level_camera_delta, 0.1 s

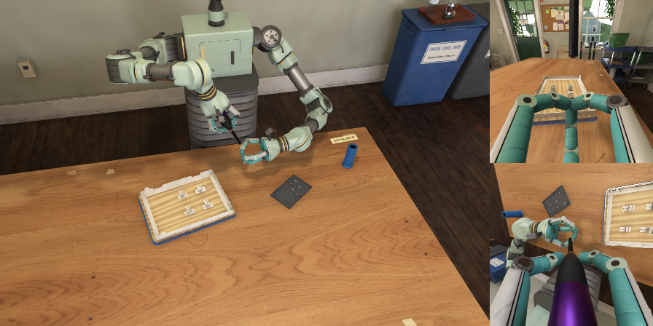R -46 841 965, 36 92 13, -92 33 21, 24, tips 0 -21 145, 17 10 144, -17 10 144. L 2 1011 978, -94 7 -33, -32 -50 80, 0, tips 0 8 131, 7 -4 131, -6 -4 131. Base. Camera 1165, 1 73 68, 100 -2 0

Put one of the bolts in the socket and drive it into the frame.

R504498502499500504485t501522488i467480472m529486480 L500500500t500498499i497501498m503502499 B500500500
